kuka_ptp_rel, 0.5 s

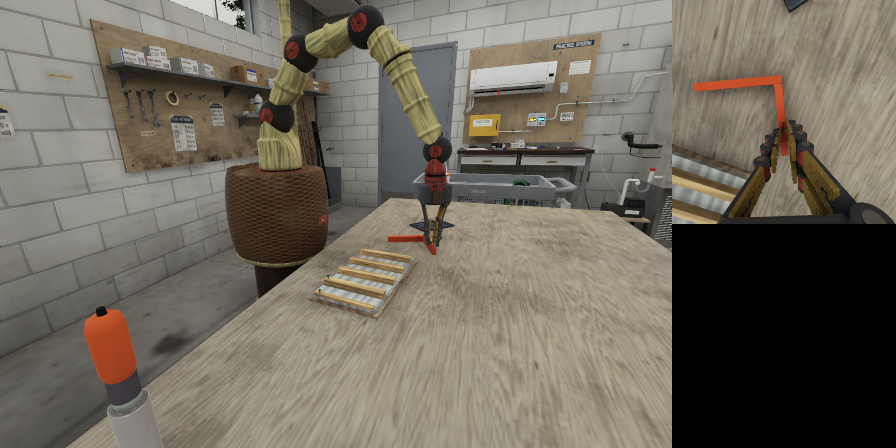R joints 1 32 37 84 0 27 68, 601 -12 798, 0 0 -100, 93 36 0, 12. Torso joints 268. Base. Camera 716 -966 1141, -41 86 -29, 91 42 -3

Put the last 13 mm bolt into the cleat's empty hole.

PTP_REL {A1 6.19, A2 3.41, A3 -2.30, A4 -4.62, A5 20.73, A6 13.03, A7 -24.70}
GRIP(12.1)
